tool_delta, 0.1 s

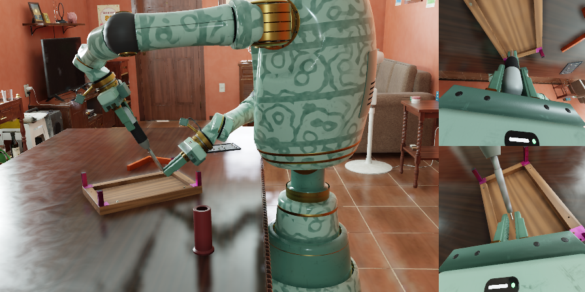R -167 416 1296, -78 57 -26, -31 1 95, 14. L -260 261 1265, 44 89 15, 3 -18 98, 32. Base. Camera 483, -1 26 97, 100 3 0

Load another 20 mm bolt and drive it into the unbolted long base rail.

R500500494500500500500 L499500499500500500490 B500500500
